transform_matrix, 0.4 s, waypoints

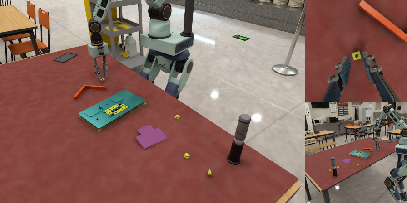R 432 -111 45, 0 0 -100, 98 -19 0, 29. Base. Camera 1172 901 671, -63 -53 -56, -64 77 -1
matrix: 0.193 0.981 -0.002 0.432 0.981 -0.193 0.003 -0.111 0.002 -0.002 -1.000 0.045; gripper: 0.029
base: 0.000 0.000 0.000

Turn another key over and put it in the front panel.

matrix: 0.202 0.979 -0.002 0.432 0.979 -0.202 0.003 -0.112 0.003 -0.002 -1.000 0.028
